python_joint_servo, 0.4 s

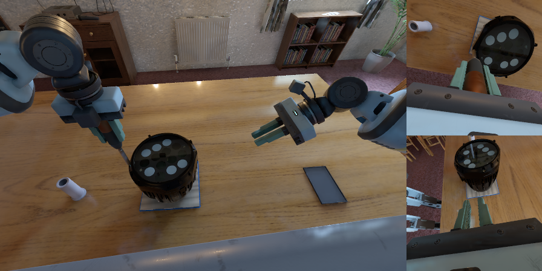R joints 73 65 -57 111 121 -61 -59, 430 -195 269, 0 81 -59, 100 1 0, 16. L joints 111 41 -82 110 95 -98 70, 443 175 314, 1 0 -100, 0 -100 0, 30. Torso joints 472. Base. Camera 147 -10 629, 65 -8 -75, -12 -99 0
right.servo_j([1.266, 1.137, -0.999, 1.938, 2.110, -1.073, -1.031])
right.gripper.move(0.016)
left.servo_j([1.938, 0.722, -1.427, 1.928, 1.664, -1.717, 1.215])
left.gripper.move(0.030)
torso.move(0.472)
base.move(0.000, 0.000, 0.000)

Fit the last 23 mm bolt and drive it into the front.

right.servo_j([1.267, 1.136, -1.000, 1.938, 2.109, -1.073, -1.030])
left.servo_j([1.923, 0.722, -1.435, 1.929, 1.649, -1.707, 1.213])
left.gripper.move(0.001)
